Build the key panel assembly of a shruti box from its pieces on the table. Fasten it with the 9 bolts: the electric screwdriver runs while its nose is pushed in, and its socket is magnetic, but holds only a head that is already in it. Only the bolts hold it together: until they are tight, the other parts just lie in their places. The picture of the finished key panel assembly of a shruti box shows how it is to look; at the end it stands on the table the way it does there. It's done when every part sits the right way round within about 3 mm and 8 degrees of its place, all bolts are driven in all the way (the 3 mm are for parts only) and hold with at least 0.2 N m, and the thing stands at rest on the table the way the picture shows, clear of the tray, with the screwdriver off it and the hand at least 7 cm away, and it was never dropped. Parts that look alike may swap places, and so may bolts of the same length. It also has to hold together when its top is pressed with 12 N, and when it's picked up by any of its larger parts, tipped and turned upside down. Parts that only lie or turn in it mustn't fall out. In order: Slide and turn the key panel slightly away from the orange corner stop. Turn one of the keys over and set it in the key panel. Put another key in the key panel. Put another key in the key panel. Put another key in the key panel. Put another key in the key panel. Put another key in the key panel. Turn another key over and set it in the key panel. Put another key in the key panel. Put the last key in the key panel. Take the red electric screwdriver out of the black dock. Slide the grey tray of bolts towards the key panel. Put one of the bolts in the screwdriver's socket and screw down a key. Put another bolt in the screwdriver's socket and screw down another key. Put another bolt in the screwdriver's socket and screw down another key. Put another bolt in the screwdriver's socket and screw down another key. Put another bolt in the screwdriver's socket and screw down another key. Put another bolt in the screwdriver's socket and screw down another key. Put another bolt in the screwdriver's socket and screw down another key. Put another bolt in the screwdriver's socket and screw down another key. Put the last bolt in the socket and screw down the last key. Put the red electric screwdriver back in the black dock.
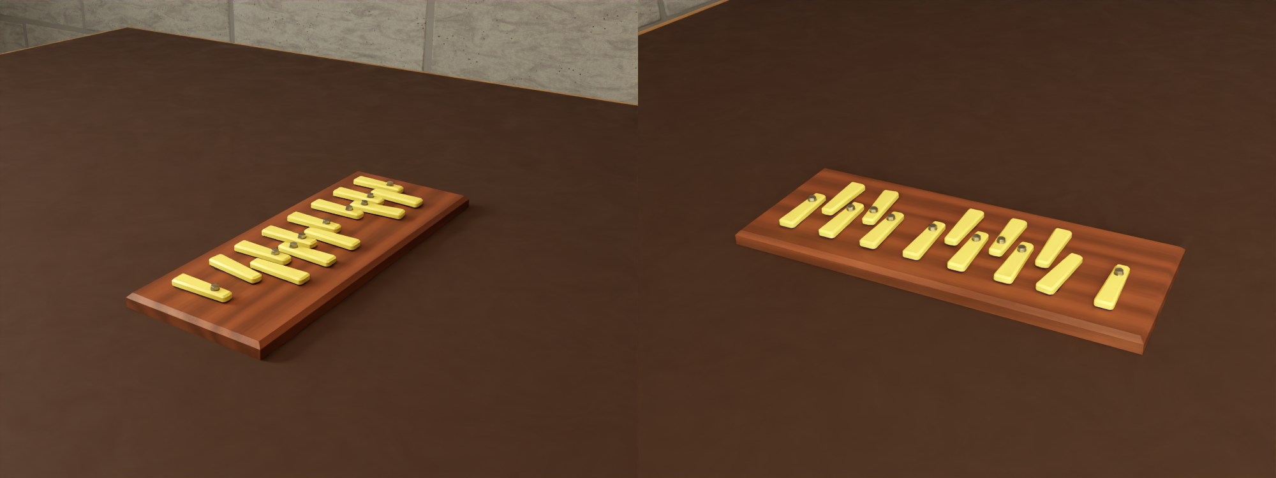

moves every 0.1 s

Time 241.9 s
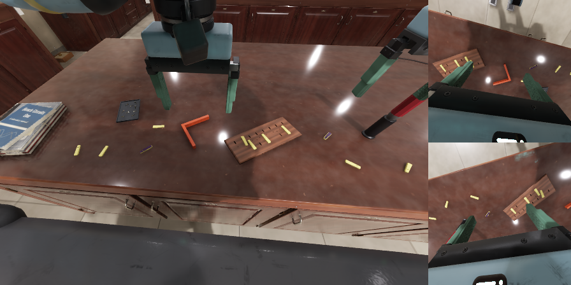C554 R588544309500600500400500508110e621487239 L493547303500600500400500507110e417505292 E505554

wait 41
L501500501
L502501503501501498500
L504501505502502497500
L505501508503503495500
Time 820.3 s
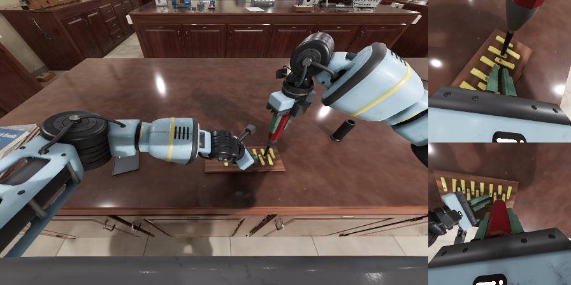C550 R552582331500600500592500538033e609548283 L541618327565571527538500408009e434555294 E500550

hold
hold
hold
hold
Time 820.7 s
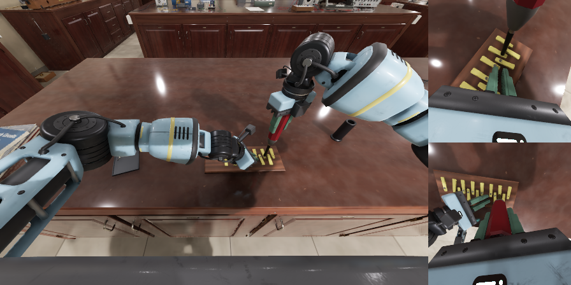C550 R552582331500600500592500538033e609548283 L541618327565571527538500408009e434555294 E500550

R500505501
hold
Re496515500
hold
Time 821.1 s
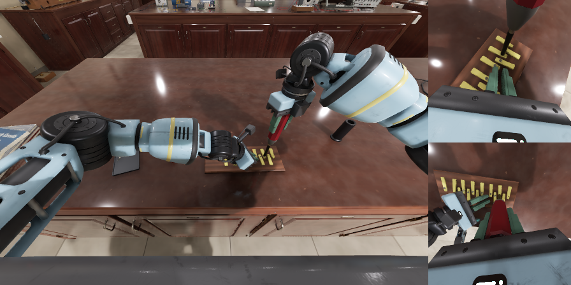C550 R552583331500600500592500538033e608550283 L541618327565571527538500408009e434555294 E500550

hold
hold
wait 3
L500500500500500500491
L500503500
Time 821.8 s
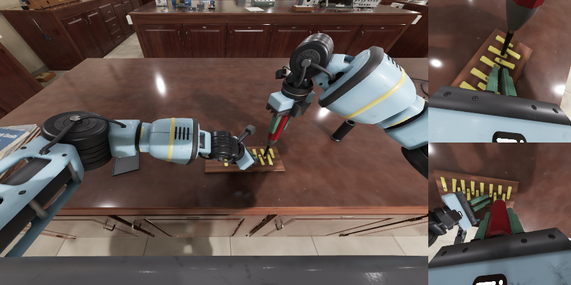C550 R552583331500600500592500538033e608551283 L541619327565571527538500408005e434555294 E500550

R500504500e503496499 L500506500
R500502500 L500507500
R501501500e503493499 L500505500
R500500501
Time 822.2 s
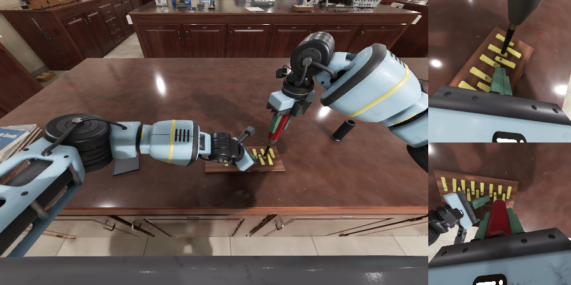C550 R552582331500600500592500538033e609548283 L541620327566570527538500408000e434556294 E500550

R500499501e502491499
R500498500
R500495500e502490499
R500492500
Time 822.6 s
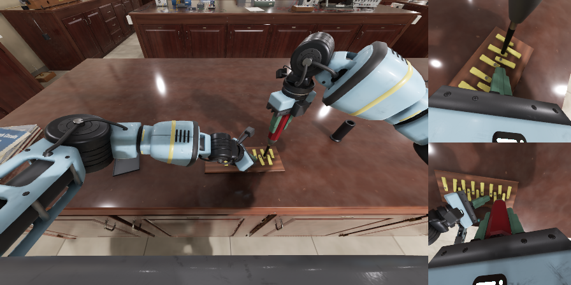C550 R552582331500600500592500538033e610546283 L541621327566570527538500408000e434557294 E500550

R500488500e501487501
R500492500 L500498500
L499490500
L489485501498498502500
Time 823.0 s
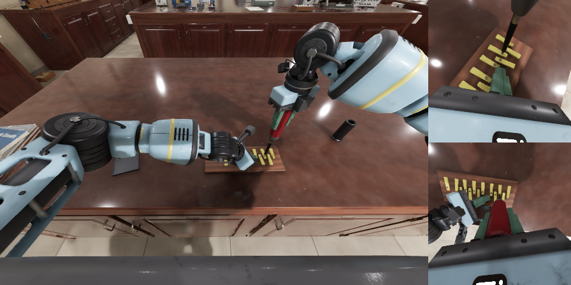C550 R552578330500600500592500538033e610542283 L541618326565570527538500408000e433555294 E500550

L474487501495496504514e482480501
R498494500e499492500 L461491502492494505511
R495489500499500501500e498486501 L453495502490493506500
R484489501498500504500 L448499501490492507500
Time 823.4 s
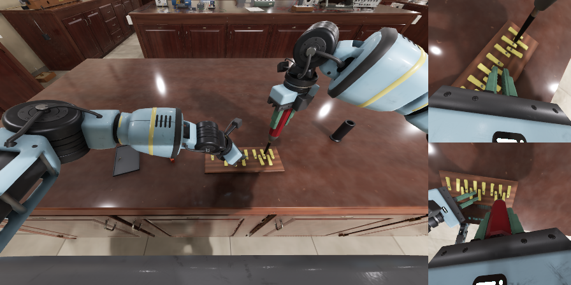C550 R551578331499600500592501538033e609540283 L528615327559576525545495411011e423548294 E500550

R473492500497500508500 L446500501490492508500
R462493501496500511500 L446499502490492508500
R455496501495500513500e479503512 L446499502490491508500e470487491
R450497501494500514500 L446499502491491508500
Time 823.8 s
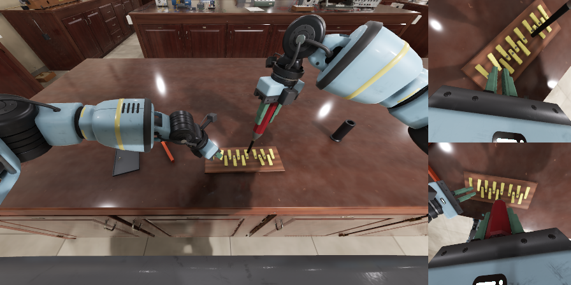C550 R536575331484598493591518538033e602540287 L502614328546587519558487420011e409542290 E500550

R448496501494500515500 L445500502491491508500
R448496501495500515500 L445500502492490508500
R450497501495500514500 L446500502492490509500e476489487
R455496501495500514500 L446499502492490509500
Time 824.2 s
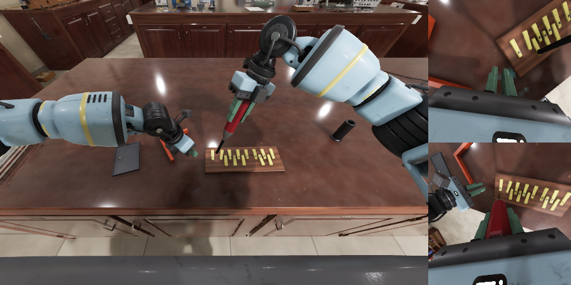C550 R516574331466593486586537535033e591544292 L481614328535593515569485429011e397538285 E500550

R460495501495500512500 L446499502493490509500
R466496501496500510500 L446500502493490509500
R472496501497500509500 L447498502494490509500e483491488
R479498501497500507500 L446499501494490509500
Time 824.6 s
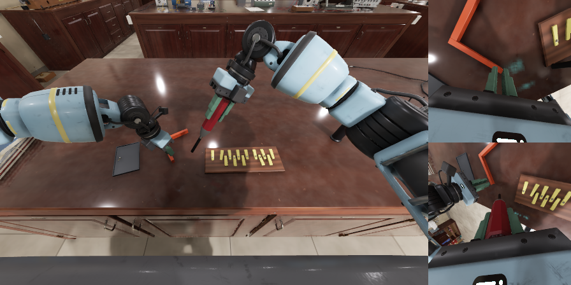C550 R498572332449584479577555532033e582547294 L455613329519598508582489444011e388534279 E500550

R485498501498500505500 L446498501494490509500
R491496500 L448498502495490509500
R497499499 L450501502496491508500e489495490
R500499500500500501500e501498499 L454503502497493507500
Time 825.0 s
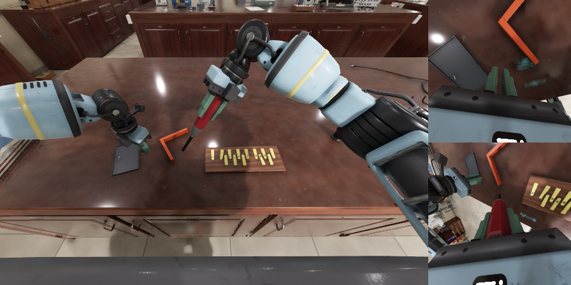C550 R494570332446581478575558531033e579547295 L435612329508600503589495456011e382532273 E500550

L459504501498495506500
L464506502499497504500
L467510501499498502500
L471508502
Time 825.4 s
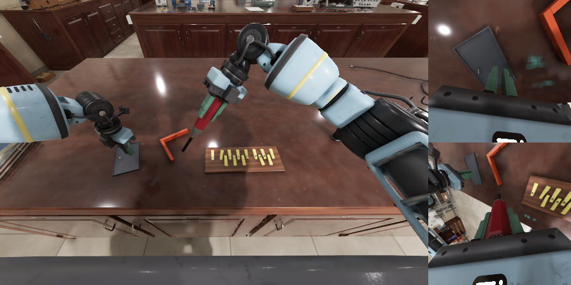C550 R494572332446581477575559531033e579548295 L416615330500600500593500462011e377533269 E500550

L476508501
L480507501
L484506501500500501500
L488504501
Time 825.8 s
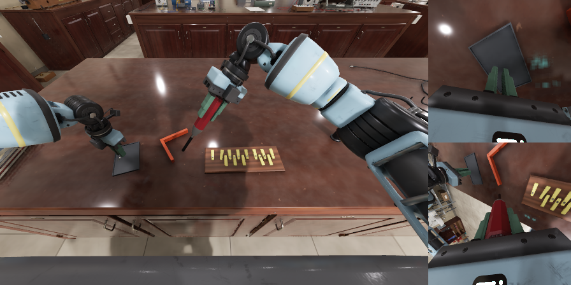C550 R494572332446581478575559531033e579548295 L407619331500600500593500462011e375535267 E500550

L491503500
L495502500
hold
hold
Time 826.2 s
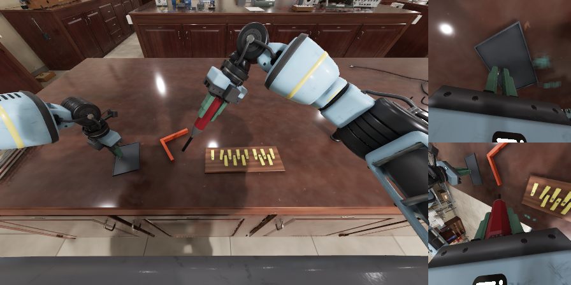C550 R494572332446581478575559531033e579548295 L404620331500600500593500463011e374536266 E500550

hold
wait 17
L500501500
L500503500
L500505500
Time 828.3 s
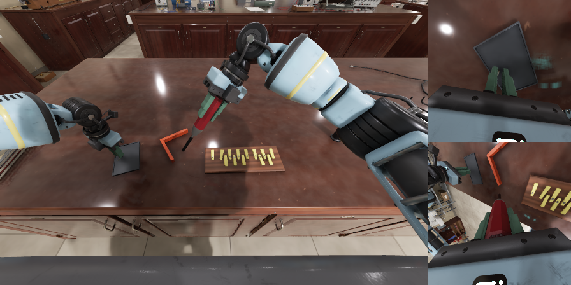C550 R494572332446581478575559531033e579548295 L405620331499600500593501463011e375536266 E500550

L500506500
L500506500
L500505500
L500505499
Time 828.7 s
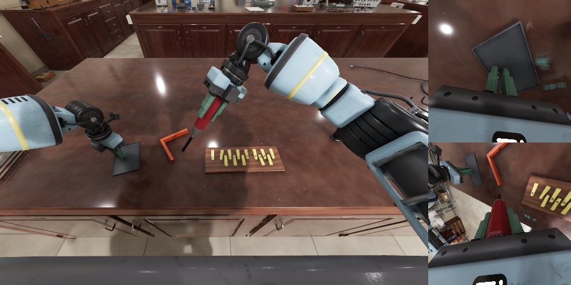C550 R494572332446581478575559531033e579548295 L405623331499600500593501463011e375537267 E500550

L500504499
L500504500
L500503500
L500500500
hold
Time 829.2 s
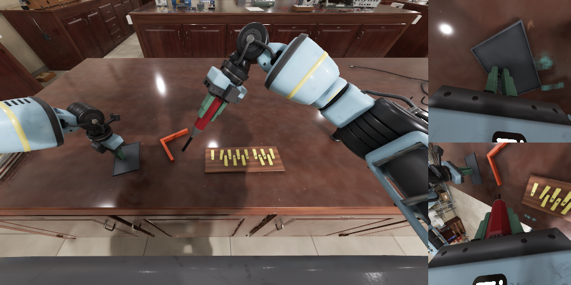C550 R494572332446581478575559531033e579548295 L404624331499600500593501462011e375538267 E500550

hold
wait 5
L500500500500500500497
L500500500500500500507
L500500500500500500507
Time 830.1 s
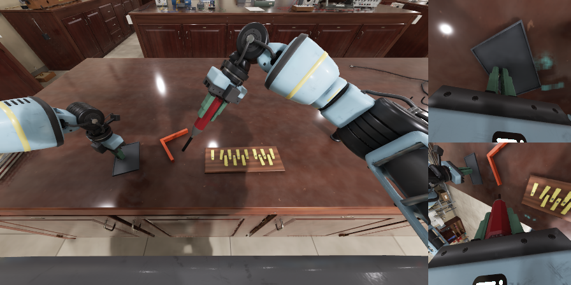C550 R494572332446581478575559531033e579548295 L404624331499600500593501463008e375538267 E500550

L500500500500500500507
hold
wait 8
L500500500500496500500
L500500500500491500500
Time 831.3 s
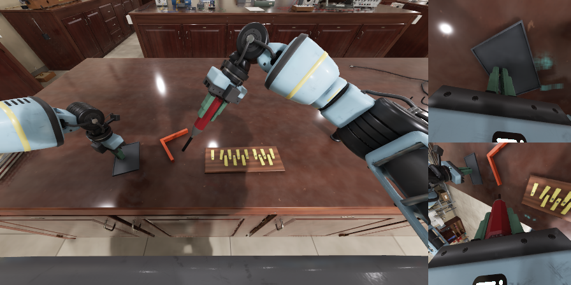C550 R494572332446581478575559531033e579548295 L404624331499600500594501465007e375538267 E500550

L501500500500485500500
L502500500500480500500
L502500499500478500500
L501500499500478500500
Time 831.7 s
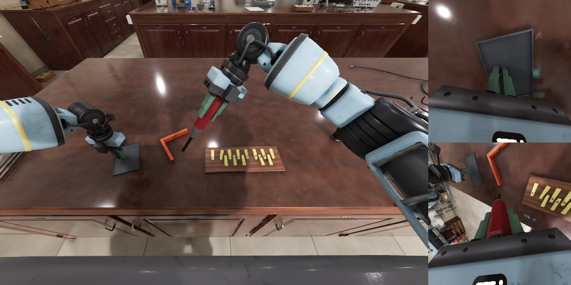C550 R494572332446581478575559531033e579548295 L405624331500600500599500487007e375538267 E500550

L501500500500481500500
L501500500500486500500
L501500500500491500500
L500500500500496500514
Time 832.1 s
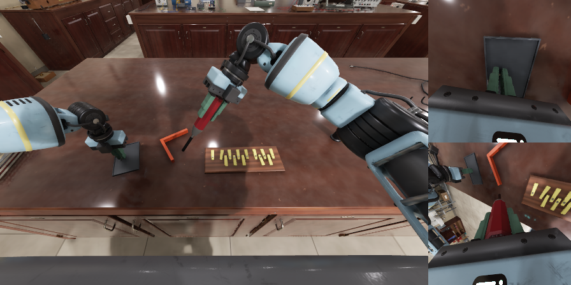C550 R494572332446581478575559531033e579548295 L405624331500600500599500512007e375538267 E500550

L500500500500499500505
hold
L500497499
L500492499
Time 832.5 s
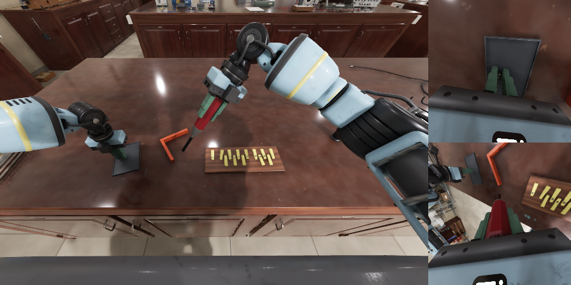C550 R494572332446581477575559531033e579548295 L405624331500600500599500514012e375538267 E500550

L500490496
L501493491
L501496489500500500503e495494493
L502498491
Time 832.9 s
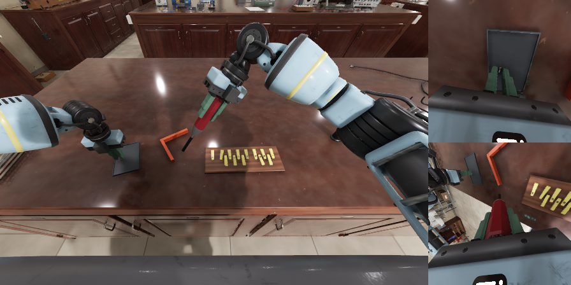C550 R494572332446581477575559531033e579548295 L406621328499600500599501514015e373537265 E500550

L501499494500500500497
L500502496
hold
hold
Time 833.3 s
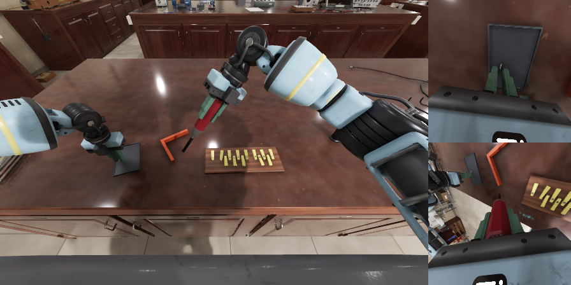C550 R494573333446581477575559531033e579549295 L406622327499600500599501514012e373537264 E500550

hold
hold
L500500500500500500503
hold
L500500500500500500497
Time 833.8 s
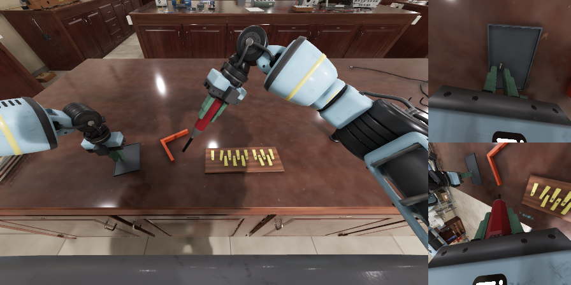C550 R494573333446581478575559531033e579549295 L406622327499600500599501514015e373537264 E500550

hold
hold
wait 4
L500500500500500500503
hold
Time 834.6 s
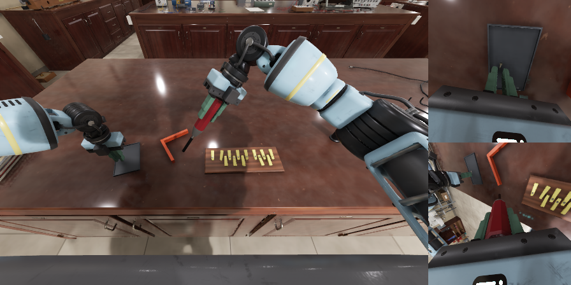C550 R494573333446581478575559531033e579549295 L406622327499600500599501514012e373537264 E500550

hold
L500499500500500500497
hold
hold
